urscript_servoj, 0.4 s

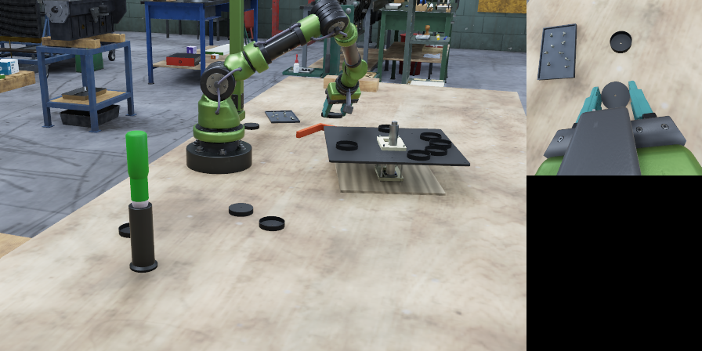R joints -17 57 53 95 -12 33 -80, 203 487 48, -35 56 -75, 85 53 0, 51. Camera 563 -1418 504, -28 90 -33, 95 30 1
servoj([-0.2890, 0.9919, 0.9166, 1.6657, -0.2100, 0.5710, -1.4019])
rq_move(116)

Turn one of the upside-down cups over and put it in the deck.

servoj([-0.4768, 0.7588, 0.7417, 1.5846, -0.4505, 0.9747, -1.4145])
rq_move(143)
